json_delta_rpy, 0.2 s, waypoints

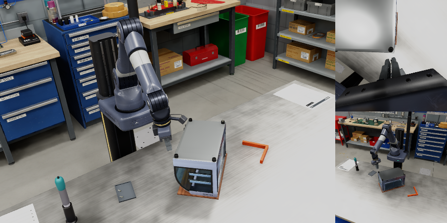R 544 -74 250, 0 13 -99, 86 -51 -7, 6. Base. Camera 1557 -665 1088, -75 44 -50, 55 83 -9

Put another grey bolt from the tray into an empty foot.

{"arm": {"position": {"x": 8.7, "y": 9.4, "z": 0.3}, "rotation": {"roll": -4.3, "pitch": -1.1, "yaw": 0.1}, "grip": 0.00}, "base": {"forward": -0.2, "left": 0.0, "turn_left": 0.0}}
